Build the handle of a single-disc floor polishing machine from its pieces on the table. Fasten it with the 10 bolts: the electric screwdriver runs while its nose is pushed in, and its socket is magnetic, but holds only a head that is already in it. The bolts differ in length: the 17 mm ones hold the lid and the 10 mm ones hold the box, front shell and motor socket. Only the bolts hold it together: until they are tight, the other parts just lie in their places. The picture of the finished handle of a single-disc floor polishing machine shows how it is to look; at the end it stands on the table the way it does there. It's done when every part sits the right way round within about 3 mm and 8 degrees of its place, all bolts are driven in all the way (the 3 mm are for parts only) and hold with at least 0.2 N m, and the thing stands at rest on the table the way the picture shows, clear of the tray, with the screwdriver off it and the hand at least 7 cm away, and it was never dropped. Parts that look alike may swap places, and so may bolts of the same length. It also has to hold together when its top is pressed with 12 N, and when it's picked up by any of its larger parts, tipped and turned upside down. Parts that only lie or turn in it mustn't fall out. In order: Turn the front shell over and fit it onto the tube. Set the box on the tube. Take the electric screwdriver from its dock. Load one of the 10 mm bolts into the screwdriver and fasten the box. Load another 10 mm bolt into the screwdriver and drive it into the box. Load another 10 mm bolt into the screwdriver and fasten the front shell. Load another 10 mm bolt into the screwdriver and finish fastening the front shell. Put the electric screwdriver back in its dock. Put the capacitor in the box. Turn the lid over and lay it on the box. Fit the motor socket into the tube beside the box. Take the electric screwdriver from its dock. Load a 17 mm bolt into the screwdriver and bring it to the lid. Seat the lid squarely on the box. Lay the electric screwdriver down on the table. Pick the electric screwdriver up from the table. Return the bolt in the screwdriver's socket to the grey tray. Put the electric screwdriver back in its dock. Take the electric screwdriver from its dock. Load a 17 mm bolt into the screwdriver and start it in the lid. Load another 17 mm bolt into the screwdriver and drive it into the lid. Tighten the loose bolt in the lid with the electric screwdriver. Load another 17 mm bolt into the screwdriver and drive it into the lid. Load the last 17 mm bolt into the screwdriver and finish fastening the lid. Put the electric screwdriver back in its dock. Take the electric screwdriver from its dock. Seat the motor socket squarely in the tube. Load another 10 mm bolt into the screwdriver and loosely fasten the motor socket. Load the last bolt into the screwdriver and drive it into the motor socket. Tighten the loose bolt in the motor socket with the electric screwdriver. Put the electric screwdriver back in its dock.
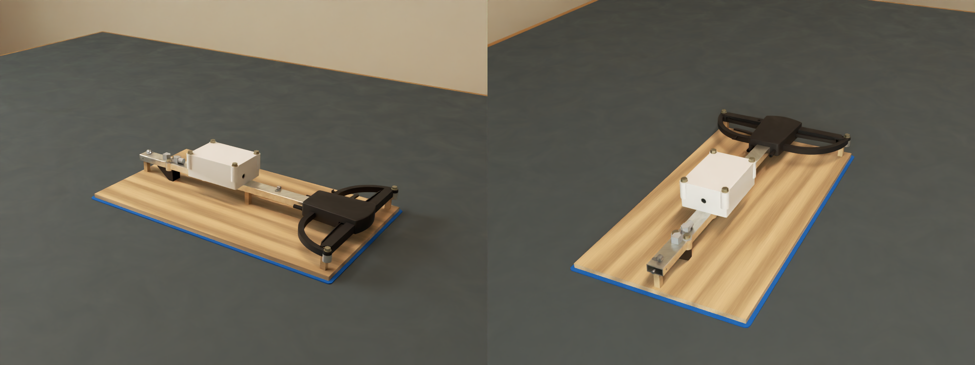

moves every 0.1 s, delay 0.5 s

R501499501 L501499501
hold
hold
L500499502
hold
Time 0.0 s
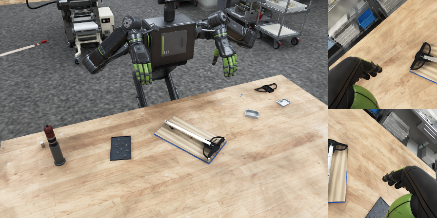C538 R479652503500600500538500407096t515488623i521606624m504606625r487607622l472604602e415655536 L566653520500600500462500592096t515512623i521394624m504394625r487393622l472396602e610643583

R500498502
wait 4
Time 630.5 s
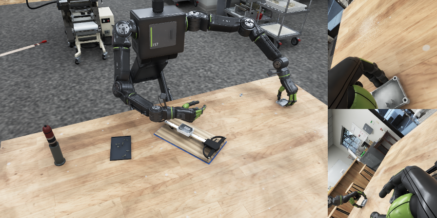C538 R545694504574500567567500426016t515525625i515569625m507543574r490540566l479539560e443701547 L675725555500600500448500586045t515485624i524425626m506424625r490460565l479461559e622644631

Lr500500497l500500498
Ll500500498
Lr500499498l500499498
hold
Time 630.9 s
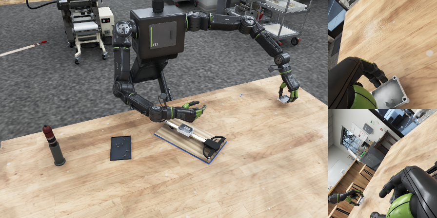C538 R545694504574500567567500426016t515525625i515569625m507543574r490540566l479539560e443701547 L675716555500600500448500586045t515484624i524425626m506425625r490460561l479461555e622640634

Li500506499
Lr499499499l500499499
hold
Lr499499499l500499499
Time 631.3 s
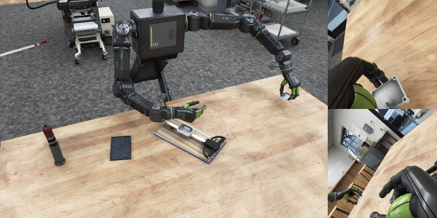C538 R545694504574500567567500426016t515525625i515569625m507543574r490540566l479539560e443701547 L675715555500600500448500586045t515484624i524425626m506425625r491459558l479460552e622640634

Lr500499499
Lr500498499
hold
hold
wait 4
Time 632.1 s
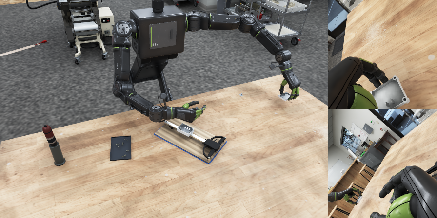C538 R545694504574500567567500426016t515525625i515569625m507543574r490540566l479539560e443701547 L675715555500600500448500586045t515484624i524425626m506425625r490457556l478458551e622640634

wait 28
Lm500503500
hold
hold
hold
hold
hold
hold
hold
hold
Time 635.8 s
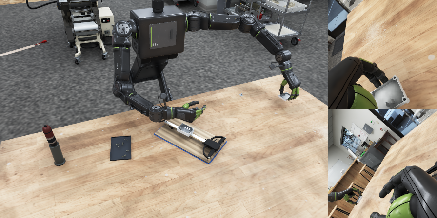C538 R545694504574500567567500426016t515525625i515569625m507543574r490540566l479539560e443701547 L675715555500600500448500586045t515484624i524425626m506425625r490457556l478458551e622640634

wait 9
Lm500504499
hold
hold
R499497501 L496497500500500501500
R498492501498501500500 L490495498500500504500t502490499
R497486502496502499500 L480492494499500508500
R496479502494503499500 L469488490499500514500
R496472503493504498500 L460485487499500519500t501490499e500495495
R496468503492505498500e490497497 L456485485499500522500t500490499m500503499
R496467504492505498500 L454486484500500524500e499499490
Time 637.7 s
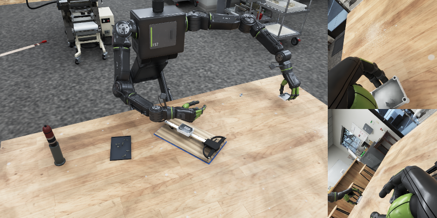C538 R545693504575501567567499425016t515525625i515569625m507543574r490540566l479539560e443701547 L673715555497600500448498586044t515485624i524425626m506425625r490457556l478458551e622640634

R495468504492505498500 L454486485500500524500
R495465504490506498500t500491500i500509500 L454482483499499524500
R494470504489506498500t500479500i500521500 L453486484499500524500
R494472505486507498500t500474500i500526500 L453485483499500524500e499503488
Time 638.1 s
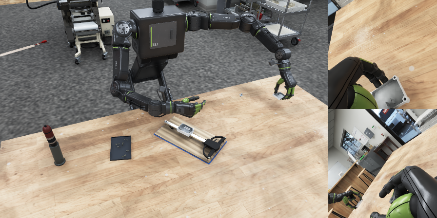C538 R544682505578506562562490422016t515525625i515569625m507543574r490540566l479539560e439700546 L657709549472596498450487586044t516485624i524425626m506425625r490457556l478458551e622638634

R494477506483508498500 L453485484500500524500
R494484508480509499500 L452485483500500523500
R494490508478509499500 L452486483499500523500
R494496508477508500500 L452486483499500524500e498518491
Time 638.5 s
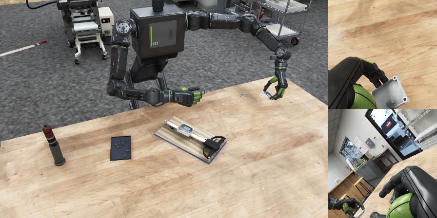C538 R542669506583512554555477420030t515516625i515578626m507543574r490540566l479539560e434698545 L636703542441580497457471586044t515485624i524425626m506425625r490457556l478458551e622639630

R494503508478508501500e489506505 L453487484499499524500e497524493
R494508509478508502500 L452488484500500523500t501490499e496528493
R494510509477507503500 L452486484499500523500e494527492
R495516508479506504500 L451490485499500524500e492532491
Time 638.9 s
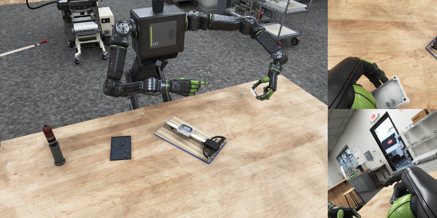C538 R540663508590524537544453424057t515498625i515596626m507543574r490540566l479539560e430698545 L615696534417555497470459586044t515485624i524425626m506425625r490457556l478458551e621642625

R498512507482504503500e494503509 L451488483499499524500e490533491
R502513506487503502500 L451490483500500523500e487537489
R506509504492502501500 L452488482500500523500e483540487
R508505502 L452488483499500523500e479542487
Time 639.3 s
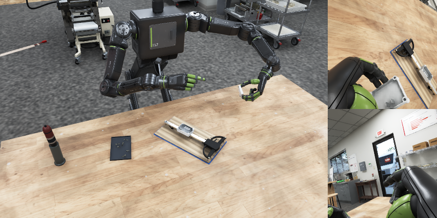C538 R538665510592534519538433436058t515497625i515597626m507543574r490540566l479539560e424700548 L597691527404528496483452586044t515485624i524425626m506425625r490457556l478458551e620653622

R507503501 L453488485499499522500e475542488
R504501501 L458490488500499520500e474539490
R501499501 L469492491500500514500e477530492
L480496495500500508500
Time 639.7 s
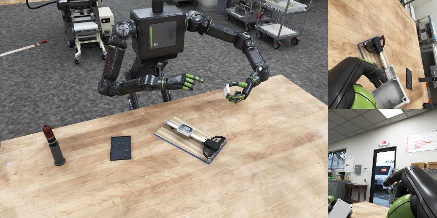C538 R539672512591541504538421451058t515497625i515597626m507543574r490540566l479539560e424702551 L576685520400493496500450587044t515484624i524425626m506425625r490457556l478458551e614668617

L491497498499499504500
hold
L499499501500500500500
hold
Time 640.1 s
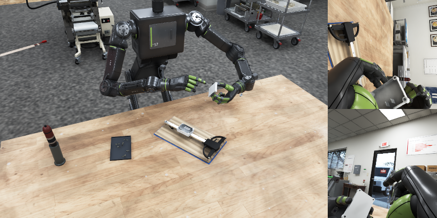C538 R541673512591541504538421452058t515497625i515597626m507543574r490540566l479539560e426703551 L558680514407463496515453587044t515484624i524425626m506425625r490457556l478458551e604684613

hold
hold
hold
hold
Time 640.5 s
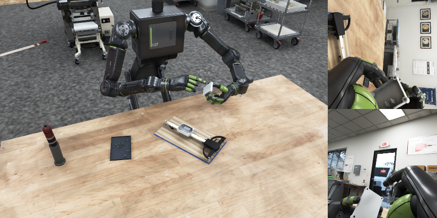C538 R542673512591541504538421452058t515497625i515597626m507543574r490540566l479539560e426703551 L555679512409458496517454587044t515484624i524425626m506425625r490457556l478458551e602686613

hold
Lt502490499
hold
hold
Lt501490499
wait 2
Lt500490499
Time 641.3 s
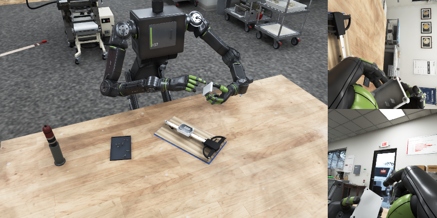C538 R541673512591541504538421452058t515497625i515597626m507543574r490540566l479539560e426703551 L555679512409458496517454587044t516484624i524425626m506425625r490457556l478458551e603686613

hold
hold
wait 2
R501500500
R504501501
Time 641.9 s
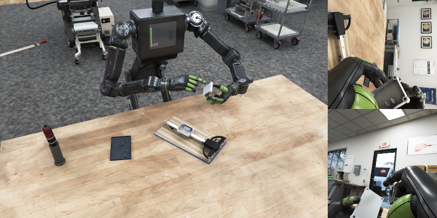C538 R541673512591541504538421452058t515497625i515597626m507543574r490540566l479539560e426703551 L555679512409458496517454587044t515484624i524425626m506425625r490457556l478458551e603686613

R509502501
R514503501
R516504501501500500500
R515504502
R511504502
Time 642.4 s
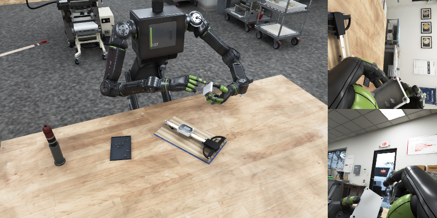C538 R542674512591541504538421452058t515497625i515597626m507543574r490540566l479539560e427703551 L555679512409458496517454587044t515484624i524425626m506425625r490457556l478458551e603686613

R507503501
R504502500
hold
hold
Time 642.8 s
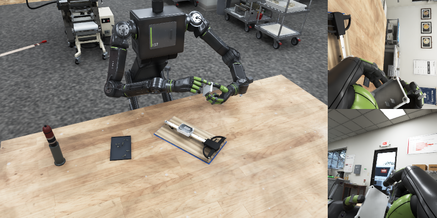C538 R549676513591541504538421451058t515497625i515597626m507543574r490540566l479539560e433704551 L555679512409458496517454587044t515484624i524425626m506425625r490457556l478458551e603686613

Rt500503500i500497500 Lm499503500
Rt500504500i500496500
Rt500504500i500496500
Rt500504500i500496500
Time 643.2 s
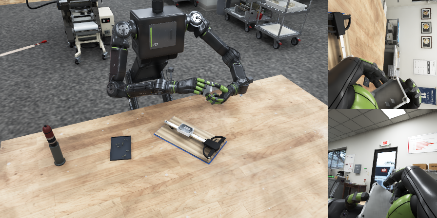C538 R551677513591541504538421451058t515497625i515597626m507543574r490540566l479539560e435704551 L555679512409458496517454587044t515484624i524425626m506425625r490457556l478458551e603686613

Rt500504500i500496500 Lm500503499
Rt500504500i500496500
Rt500504500i500496500
Rt500504500i500496500
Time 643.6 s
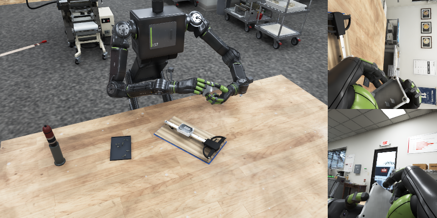C538 R551677513591541504538421451049t515503625i515591626m507543574r490540566l479539560e435704551 L555679512409458496517454587044t515484624i524425626m506425626r490457556l478458551e603686613

Ri500496500
Rt500502500i500498500
Rt500506500i500494500m500500498r500500498l500501498
Rt500510500i500490500m500500497r500500497l501500497
Rm500500497l501500497
Rt501510500i501490500m500500497r500500497l501500497
Rm500500497r500500497
Rm500500497l500500498
Rm500500497r500500497l500500498
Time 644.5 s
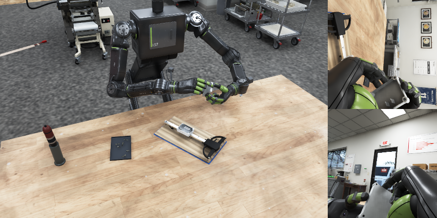C538 R551677513591541504538421451043t515507625i515586625m507544572r490540564l479539558e435704551 L555679512409458496517454587044t515484624i524425626m506425625r490457556l478458551e603686613

Rm500500497l500500498
Rt500511500m500500497r499501497l500501498
Rm500500497
Rl500501499 Lt501491499i499505499
